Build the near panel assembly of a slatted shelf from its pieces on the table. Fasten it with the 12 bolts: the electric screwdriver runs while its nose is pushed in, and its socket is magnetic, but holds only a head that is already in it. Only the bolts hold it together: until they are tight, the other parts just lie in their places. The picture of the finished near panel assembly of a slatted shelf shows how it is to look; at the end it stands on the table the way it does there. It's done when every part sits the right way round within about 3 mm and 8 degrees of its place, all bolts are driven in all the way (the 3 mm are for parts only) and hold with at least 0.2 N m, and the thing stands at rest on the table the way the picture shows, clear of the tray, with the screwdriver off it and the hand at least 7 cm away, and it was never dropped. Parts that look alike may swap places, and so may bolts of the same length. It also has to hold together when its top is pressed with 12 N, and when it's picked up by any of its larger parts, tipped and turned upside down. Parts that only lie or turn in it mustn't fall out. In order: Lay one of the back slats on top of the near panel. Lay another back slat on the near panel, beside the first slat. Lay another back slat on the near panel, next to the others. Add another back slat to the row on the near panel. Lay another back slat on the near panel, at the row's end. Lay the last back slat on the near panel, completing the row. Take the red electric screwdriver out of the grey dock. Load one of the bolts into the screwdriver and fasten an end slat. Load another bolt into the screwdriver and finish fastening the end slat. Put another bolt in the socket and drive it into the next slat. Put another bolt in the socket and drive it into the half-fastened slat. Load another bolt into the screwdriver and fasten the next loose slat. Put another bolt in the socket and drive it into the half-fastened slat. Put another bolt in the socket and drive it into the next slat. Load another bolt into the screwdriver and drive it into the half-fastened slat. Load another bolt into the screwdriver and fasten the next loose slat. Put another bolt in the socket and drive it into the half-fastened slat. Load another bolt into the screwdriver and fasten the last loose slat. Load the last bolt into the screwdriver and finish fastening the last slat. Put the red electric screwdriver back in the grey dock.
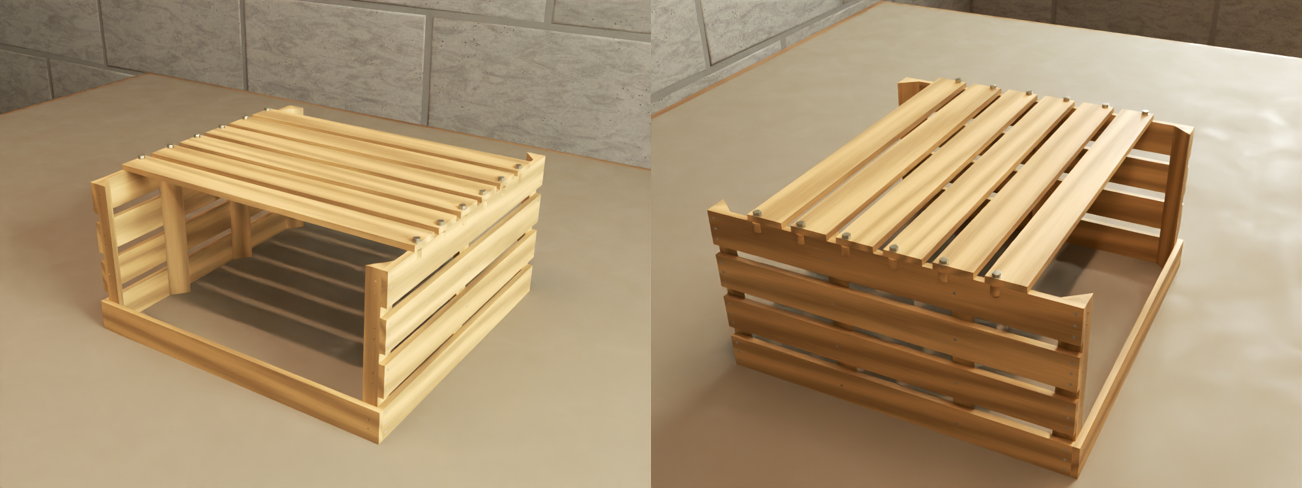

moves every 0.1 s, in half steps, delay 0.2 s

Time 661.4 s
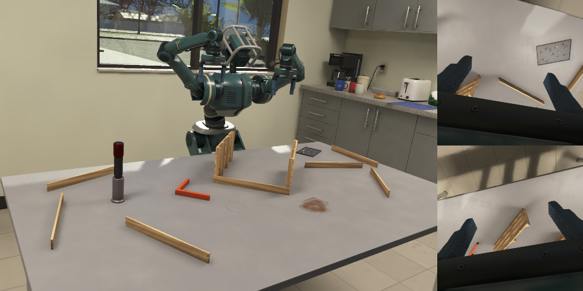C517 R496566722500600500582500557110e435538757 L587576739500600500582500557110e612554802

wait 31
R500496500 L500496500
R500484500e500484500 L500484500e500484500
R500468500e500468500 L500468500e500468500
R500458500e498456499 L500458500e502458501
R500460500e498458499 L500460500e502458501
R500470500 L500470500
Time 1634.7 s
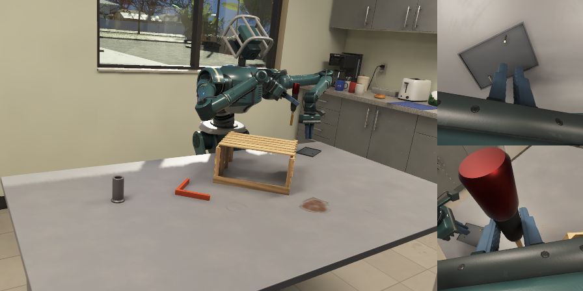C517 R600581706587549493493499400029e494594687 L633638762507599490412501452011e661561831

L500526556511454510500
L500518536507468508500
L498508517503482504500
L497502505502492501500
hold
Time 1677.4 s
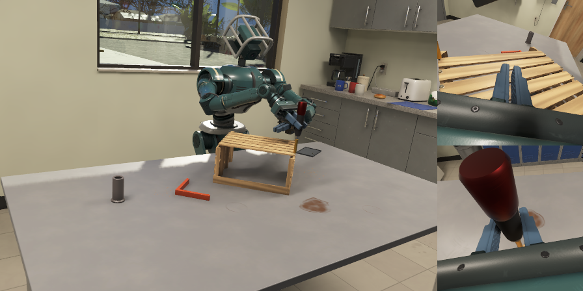C517 R589588611563549439432496426029e498587686 L570603650433517428427499568005e624595762

hold
R500510500
R500510500
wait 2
R500512500
hold
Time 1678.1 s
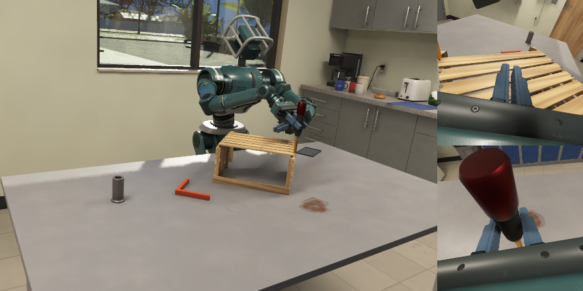C517 R589588611563548439432496426029e498587686 L570603650433517428427499568005e624595762

hold
R500510500
R500510500502502501500
hold
hold
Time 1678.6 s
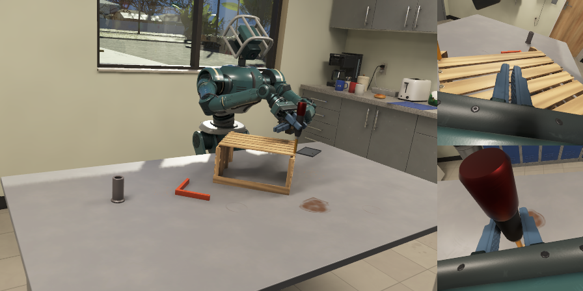C517 R589588612563548439432496427029e498587686 L570603650433517428427499568005e624595762

R500510500
R500512500
hold
hold
R499512502
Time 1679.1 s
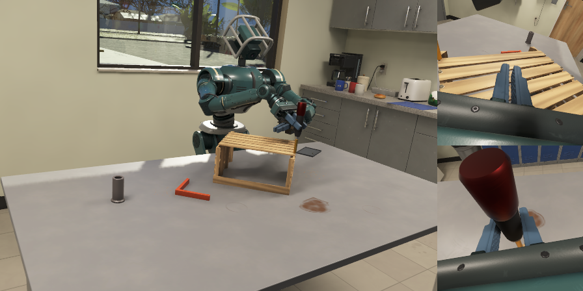C517 R589589612563548439432496427029e497588686 L570603650433517428427499568005e624595762

hold
hold
hold
hold
R500512500
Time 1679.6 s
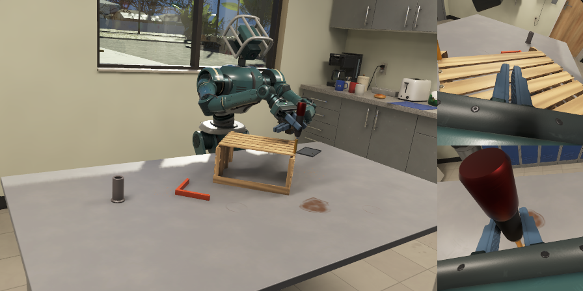C517 R589589612563548439432496427029e497588686 L570603650433517428427499568005e624595762

hold
R501512498
hold
hold
hold
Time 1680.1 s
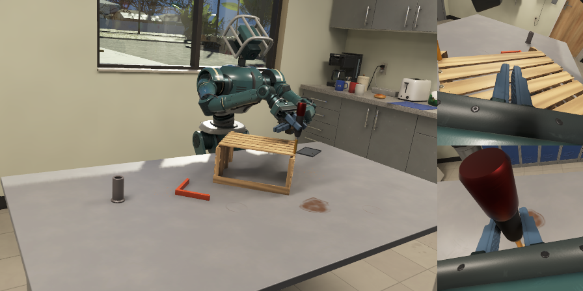C517 R589589612563548439432496427029e497588686 L570603650433517428427499568005e624595762

hold
hold
L501502498501500498500
R500512500 L501504498
L499506497505500496500
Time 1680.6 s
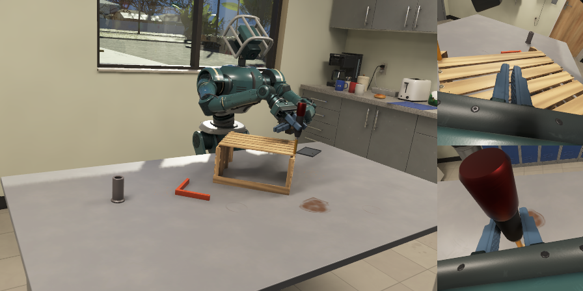C517 R589589612563548439432496427029e497588686 L571603650433517428427499568005e624595762

L498510499508500493500
L498512499509500491500
L499516497511500492500
L499516497512500490500
R500512500 L498514499510500489500
